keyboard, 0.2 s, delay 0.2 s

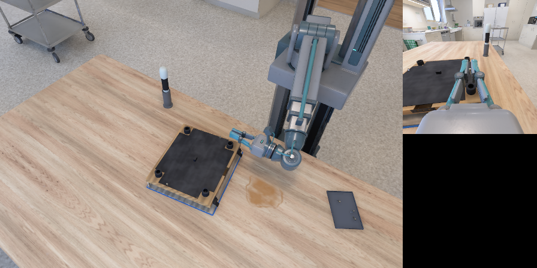R 112 885 762, -86 -7 50, 51 0 86, 5. Base. Camera 1032, -1 76 65, 100 2 0

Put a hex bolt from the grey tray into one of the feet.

> f5 x1
